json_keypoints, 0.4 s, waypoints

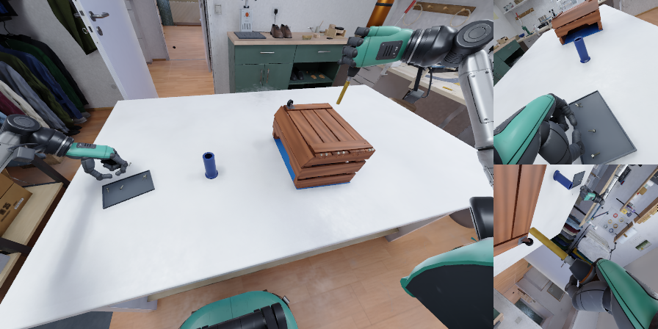R 623 -416 1131, 99 0 -12, -2 99 -14, 0, tips 34 64 102, 20 39 66, 6 37 66, -9 34 62, -22 32 59. L 585 302 799, -21 -9 -97, -35 94 -1, 1, tips 18 -35 106, 19 -59 108, 6 -43 74, -10 -40 65, -22 -39 60. Base. Head -14 37. Camera 163 -21 1244, 65 -19 -74, -23 -97 4
{"right": {"points": [503.4, -417.0, 1144.3, 622.8, -426.4, 1132.0, 622.4, -406.6, 1129.1], "thumb": [34.4, 64.5, 102.2], "index": [20.0, 38.9, 66.2], "middle": [5.5, 37.5, 66.3], "ring": [-9.2, 33.9, 61.8], "little": [-21.8, 32.2, 59.1]}, "left": {"points": [609.7, 312.0, 915.7, 580.9, 311.5, 798.7, 588.2, 292.0, 798.9], "thumb": [17.6, -35.3, 106.1], "index": [18.5, -58.9, 108.0], "middle": [6.1, -43.4, 74.2], "ring": [-9.5, -40.4, 65.5], "little": [-21.5, -39.2, 59.5]}, "base": [0.0, 0.0, 0.000], "head": [-0.240, 0.652]}

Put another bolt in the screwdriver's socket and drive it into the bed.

{"right": {"points": [502.7, -416.7, 1145.9, 622.0, -426.2, 1132.7, 621.6, -406.5, 1129.8], "thumb": [34.1, 64.9, 102.2], "index": [20.9, 46.6, 56.6], "middle": [5.3, 47.3, 59.5], "ring": [-10.7, 43.8, 53.9], "little": [-21.9, 41.1, 48.0]}, "left": {"points": [610.5, 310.2, 900.8, 582.0, 312.7, 783.8, 587.4, 292.6, 783.9], "thumb": [17.7, -35.7, 106.0], "middle": [6.1, -43.4, 74.3], "little": [-21.5, -39.2, 59.8]}, "base": [0.0, 0.1, 0.000]}
